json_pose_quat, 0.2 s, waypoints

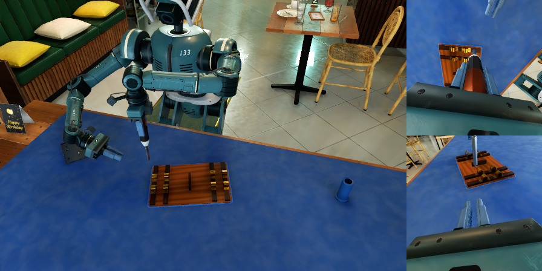R 485 -108 823, -9 91 -41, 98 15 13, 12. L 481 27 992, 0 -1 -100, -98 -22 0, 30. Base. Camera 1201 518 1663, -72 -26 -64, -32 95 -3
{"right": {"position": [0.485, -0.108, 0.823], "rotation": [0.375, -0.516, -0.661, -0.395], "gripper": 0.012}, "left": {"position": [0.481, 0.027, 0.992], "rotation": [0.002, 0.781, -0.624, 0.004], "gripper": 0.030}, "base": [0.000, 0.000, 0.000]}

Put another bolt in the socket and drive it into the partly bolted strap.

{"right": {"position": [0.479, -0.157, 0.820], "rotation": [0.292, -0.476, -0.746, -0.364]}, "left": {"position": [0.478, 0.074, 0.988], "rotation": [0.003, 0.781, -0.624, 0.002], "gripper": 0.000}}
